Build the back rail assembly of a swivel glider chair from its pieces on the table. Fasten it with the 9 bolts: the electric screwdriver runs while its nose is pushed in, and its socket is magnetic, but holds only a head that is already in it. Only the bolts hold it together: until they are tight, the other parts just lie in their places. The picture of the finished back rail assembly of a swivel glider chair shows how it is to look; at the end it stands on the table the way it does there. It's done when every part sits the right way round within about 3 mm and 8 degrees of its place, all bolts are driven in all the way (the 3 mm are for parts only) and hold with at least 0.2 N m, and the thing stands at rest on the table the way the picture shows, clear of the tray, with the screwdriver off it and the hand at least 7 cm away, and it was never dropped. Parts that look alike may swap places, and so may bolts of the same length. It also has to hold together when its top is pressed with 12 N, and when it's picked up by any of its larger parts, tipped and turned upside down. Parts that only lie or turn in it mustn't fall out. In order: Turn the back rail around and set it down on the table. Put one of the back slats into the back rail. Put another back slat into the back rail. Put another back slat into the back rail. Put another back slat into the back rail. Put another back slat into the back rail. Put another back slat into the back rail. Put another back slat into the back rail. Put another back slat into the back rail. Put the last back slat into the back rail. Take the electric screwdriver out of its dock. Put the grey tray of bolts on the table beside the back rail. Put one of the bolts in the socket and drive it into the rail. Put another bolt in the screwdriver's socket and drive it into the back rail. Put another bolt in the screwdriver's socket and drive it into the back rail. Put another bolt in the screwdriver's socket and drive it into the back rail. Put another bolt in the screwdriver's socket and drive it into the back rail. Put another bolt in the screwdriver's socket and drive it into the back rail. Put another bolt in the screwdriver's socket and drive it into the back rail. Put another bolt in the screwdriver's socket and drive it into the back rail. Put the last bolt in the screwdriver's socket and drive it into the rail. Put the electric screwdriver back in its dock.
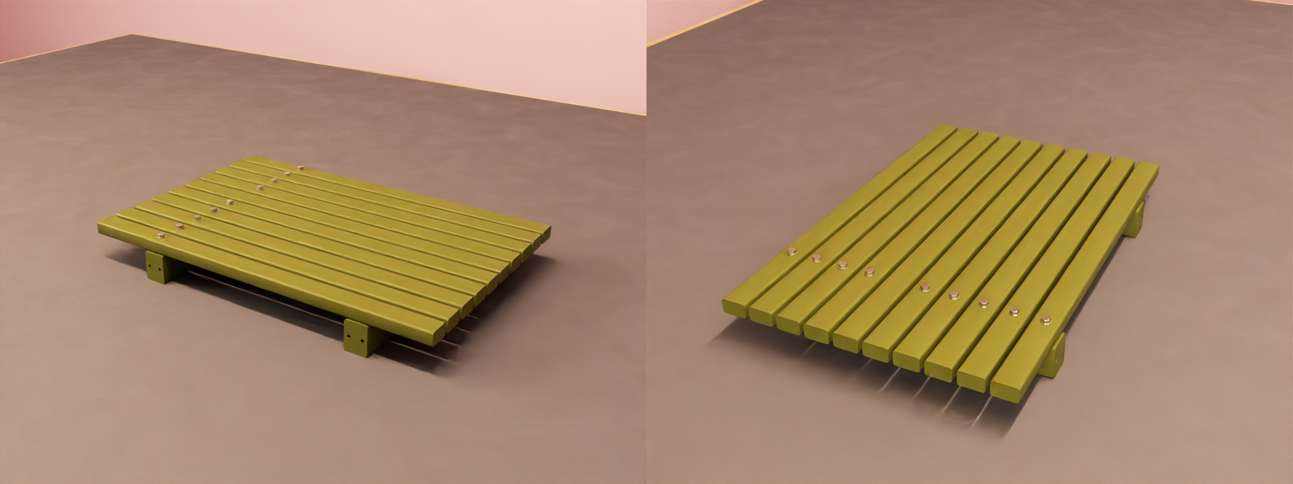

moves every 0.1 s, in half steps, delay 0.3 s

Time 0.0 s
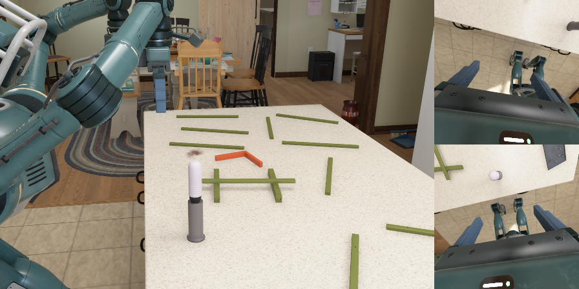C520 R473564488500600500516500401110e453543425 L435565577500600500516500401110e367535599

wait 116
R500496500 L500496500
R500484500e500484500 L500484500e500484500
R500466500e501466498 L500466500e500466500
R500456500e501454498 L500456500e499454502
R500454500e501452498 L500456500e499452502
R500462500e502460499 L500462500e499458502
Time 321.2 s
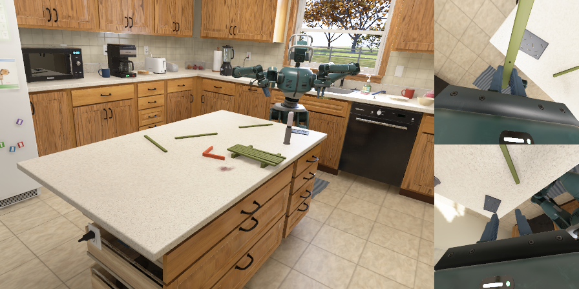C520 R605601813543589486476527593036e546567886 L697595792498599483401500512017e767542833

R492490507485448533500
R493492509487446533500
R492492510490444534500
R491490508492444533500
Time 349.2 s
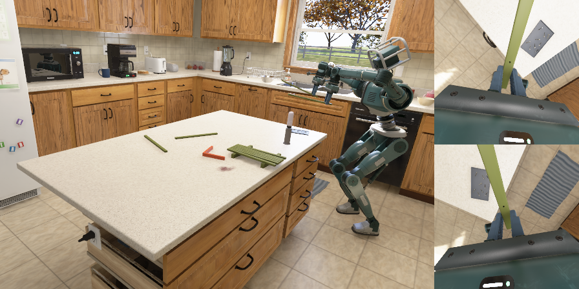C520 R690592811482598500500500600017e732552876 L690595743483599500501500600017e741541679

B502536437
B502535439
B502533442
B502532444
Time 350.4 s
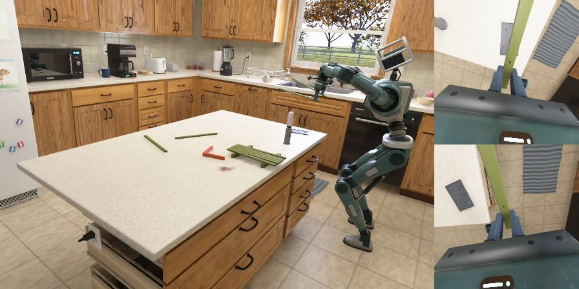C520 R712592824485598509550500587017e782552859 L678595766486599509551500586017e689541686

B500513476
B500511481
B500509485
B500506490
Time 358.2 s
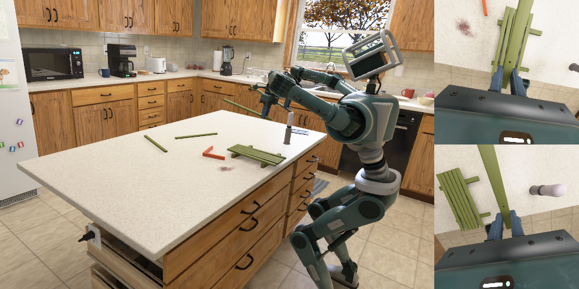C520 R607592676486598511560500580017e682552702 L567595622487599510560500580017e568541542

B499517500
B500516501
B500514501
B500512500
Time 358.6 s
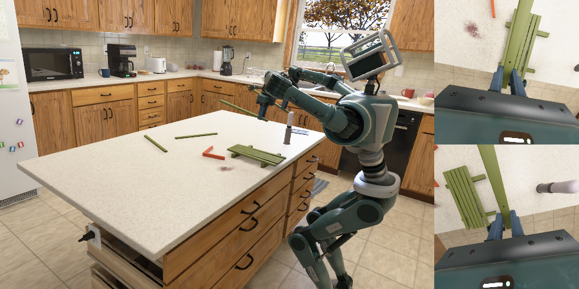C520 R602592669486598511560500580017e677552695 L562595615487599510560500580017e563541535

B500510500
B500509500
B500507500
B500505500
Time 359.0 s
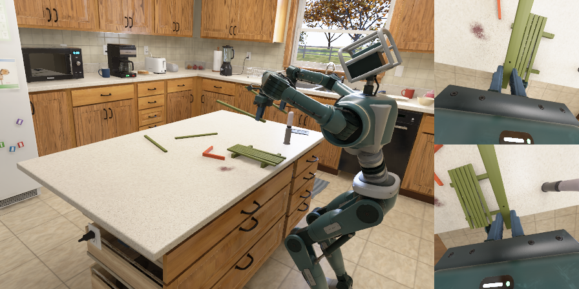C520 R599592664486598511560500580017e673552690 L558595610487599510560500580017e559541530

B500504500
hold
hold
hold
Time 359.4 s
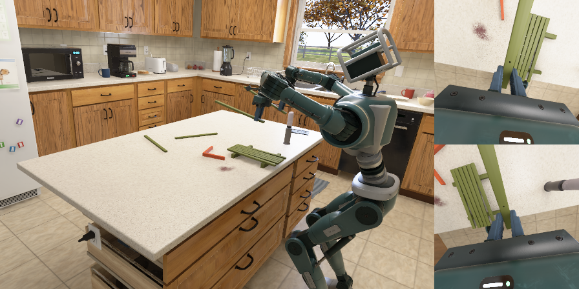C520 R597592662486598511560500580017e671552687 L557595608487599510560500580017e557541527

hold
hold
hold
hold
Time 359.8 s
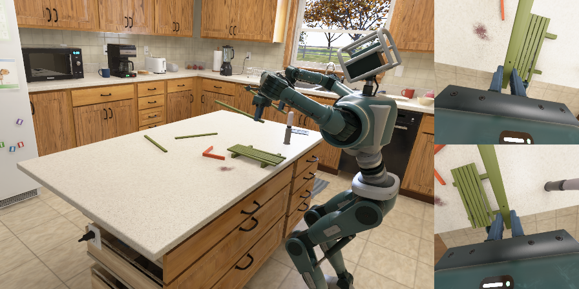C520 R597592661486598511560500580017e671552687 L556595608487599510560500580017e557541527

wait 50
L502504499
L506518494499500498500
L513538490498502497500
L524560486495502496500
L531580481494504494500
L534588482496504493500
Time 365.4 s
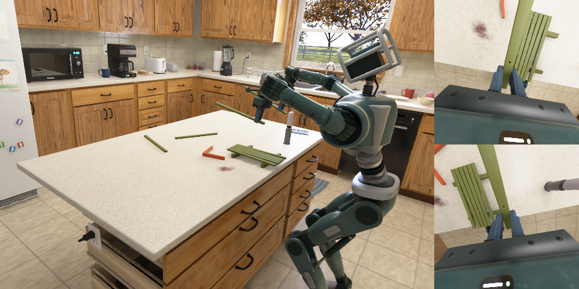C520 R597592661486598511560500580017e671552687 L557598607488599510561500580017e556541527

L534592482496504493500e490530506
L534594479493504492500
L534592479493502492500
L530590480494502494500
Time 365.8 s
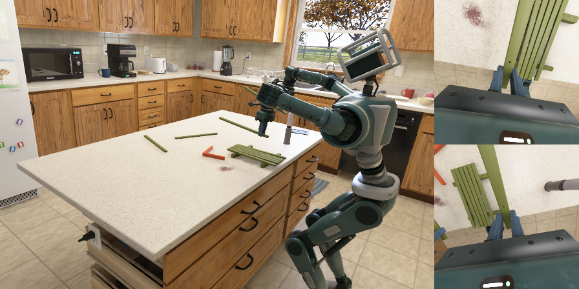C520 R597592661486598511560500580017e671552687 L564616603493600506563500578017e554548527

L525582483497504495500
L514570489498502497500
L509554495e498522513
L503536498
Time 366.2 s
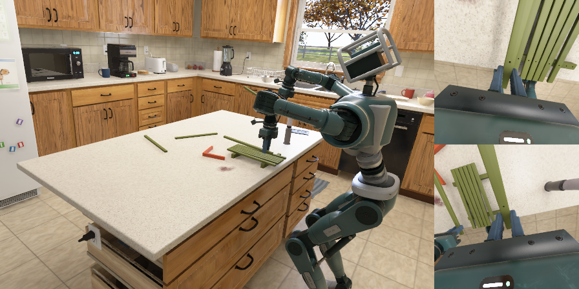C520 R597592661486598511560500580017e671552687 L571636599498600501564501576017e551556529

L500520500
hold
hold
hold
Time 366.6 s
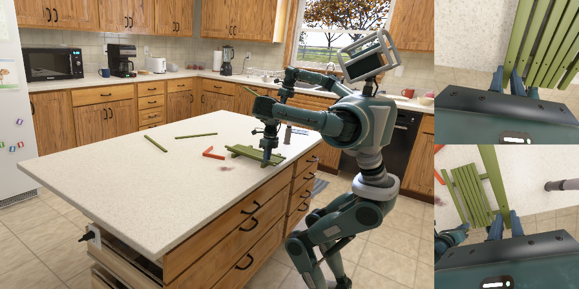C520 R597592661486598511560500580017e671553686 L573647597499600500565500576017e551562532

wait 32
L500500500
L500502500
L500504500
L500508500
L500510500
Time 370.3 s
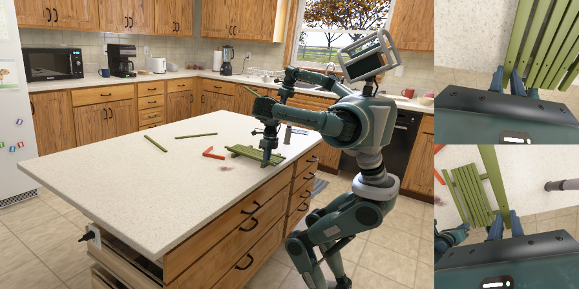C520 R597592661486598511560500580017e671553686 L573648598499600501565500576017e551563532

L500510500
L500510500
L504508502500500500500
L506506506499500498500
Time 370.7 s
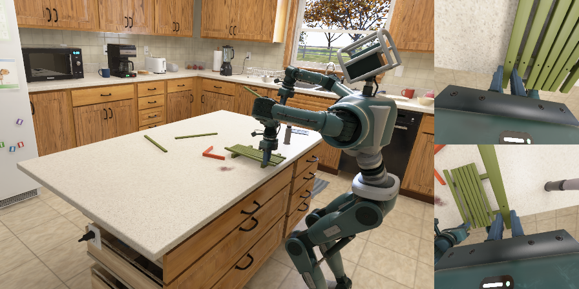C520 R597592661486598511560500580017e671553686 L573649598499600500565500576017e550564532

L505504509
L503504505
L501504502
L500504500
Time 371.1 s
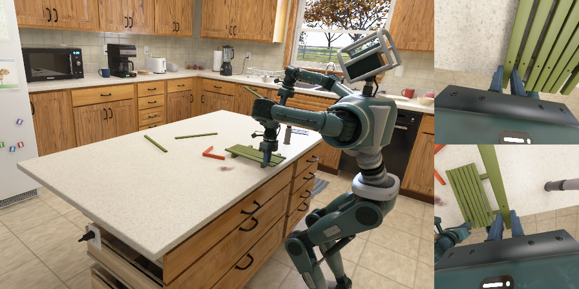C520 R597592661486598511560500580017e671553686 L573651598500600500565500576017e550565534

L500506500
L500506500499500498500
L500498500499500498500
hold
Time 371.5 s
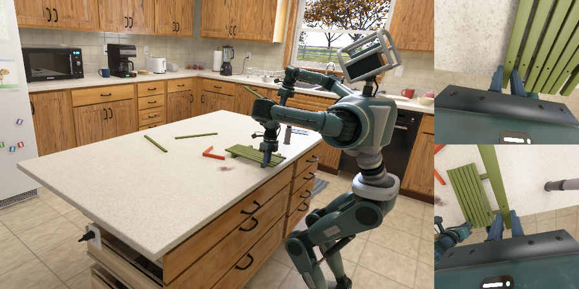C520 R597592661486598511560500580017e671553686 L574652599499600500565500576017e550565535

hold
hold
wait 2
L500500500499500498515
L500500500499500498504
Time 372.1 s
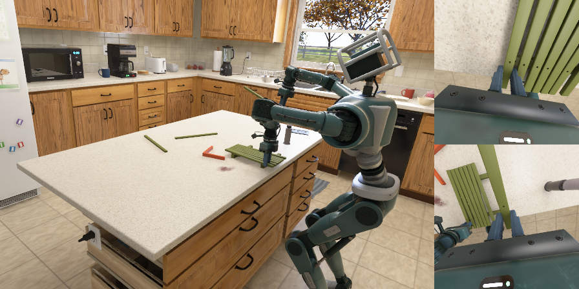C520 R597592661486598511560500580017e671553686 L574652599500600500565500576017e550565535

hold
L503500501
hold
L504500502
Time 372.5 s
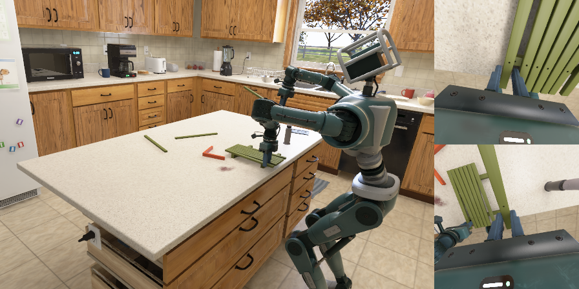C520 R597592661486598511560500580017e671553686 L574652599501600500565500576021e550565535

hold
L501500502
L501500502
hold
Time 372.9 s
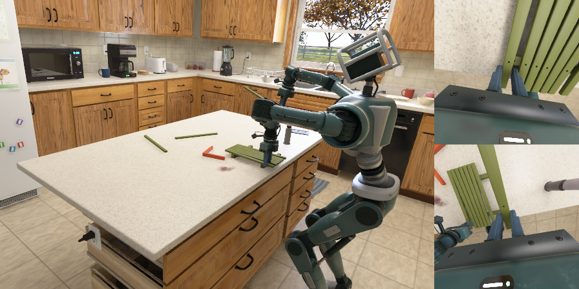C520 R597592661486598511560500580017e671553686 L574652599501600500565500576021e551566535

L500498500
L500492500
L500486500
L500482500
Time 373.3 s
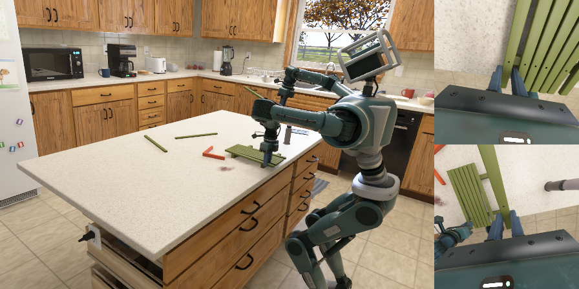C520 R597592661486598511560500580017e671553686 L575652599501600500565500576021e551566535

L499482498
hold
L500498500
hold
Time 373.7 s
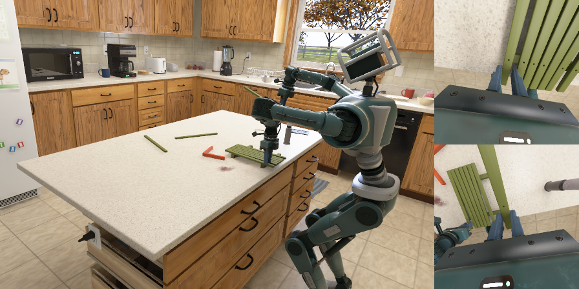C520 R597592661486598511560500580017e671553686 L575649599501600500565500576021e551564535

hold
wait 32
L495500491500498500500
L487500482500496500500
L481500472500494500500
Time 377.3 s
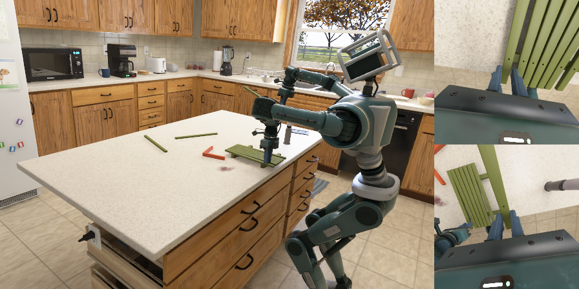C520 R597592661486598511560500580017e671553686 L574648599501600500565500576021e551564534

L479500468501492502500
L482504478
L490510492500498500500
L498512501
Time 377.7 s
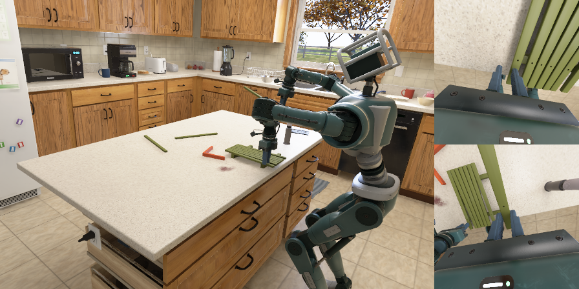C520 R597592661486598511560500580017e671553686 L571648595500600500562500579021e550564530

L503512505
L508508509
L510504513
L509500511
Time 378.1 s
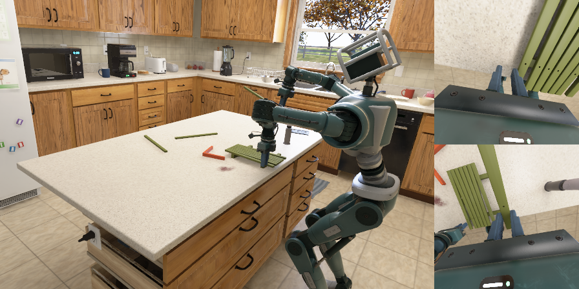C520 R597592661486598511560500580017e671553686 L570650593500600500560500580021e550565527

hold
hold
L501500502
L500496500
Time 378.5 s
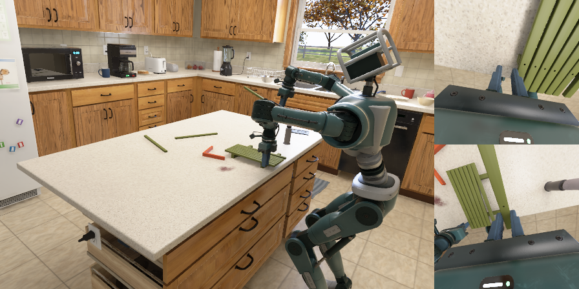C520 R597592661486598511560500580017e671553686 L571651595500600500560500580021e550565530

L499490498
L498466497
L500440496500500500515e505464485
L497424495
L491416493
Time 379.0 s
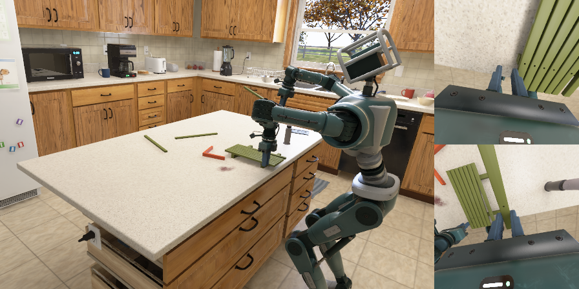C520 R597592661486598511560500580017e671553686 L571650595500600500560500580021e550565529

L481416484502500503500
L465422470504500507500
L454426462504500507500
L451430462504500507500e516478437
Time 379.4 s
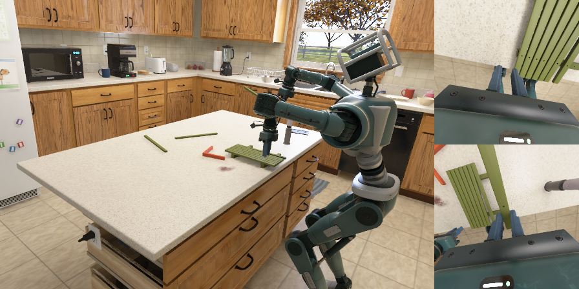C520 R597592661486598511560500580017e671553686 L570634594500600500560500580021e551557525

L451430462505500509500
L451432462505500509500
L450430460505500509500
L450430460504500507500
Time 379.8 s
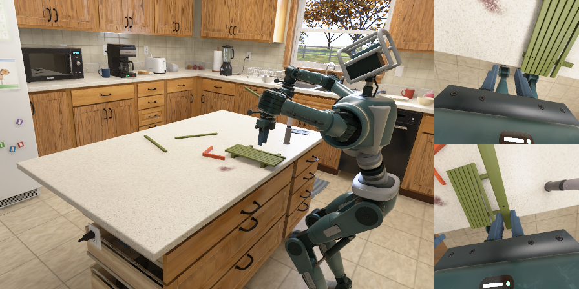C520 R597592661486598511560500580017e671553686 L561617587495600504560500580036e554551510

L459440466504500507500
L470454474503500505500
L481472484
hold
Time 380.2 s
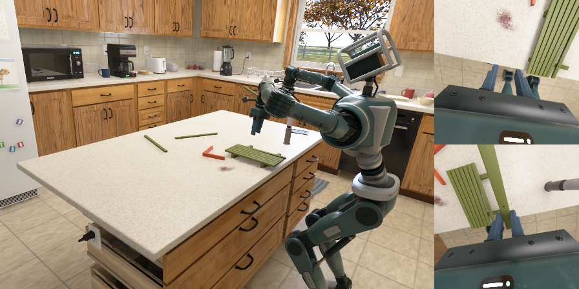C520 R597592661486598511560500580017e671553686 L551602578489599509561500580036e558550498

hold
hold
hold
hold
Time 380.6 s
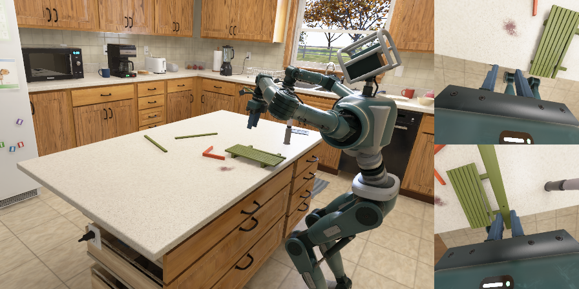C520 R597592661486598511560500580017e671553686 L546595574487599510561500579036e560551494

hold
L500500500501500502500
hold
hold
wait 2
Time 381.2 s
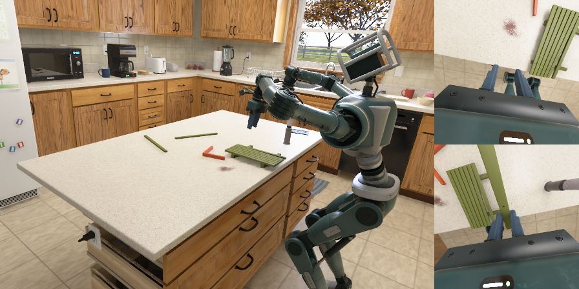C520 R597592661486598511560500580017e671553686 L546595574486599510561500579036e560551494

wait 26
R501504497500500500500
R501516490498500497500
R500534481496498493500
R501552471495496491500
R504568460493496488500
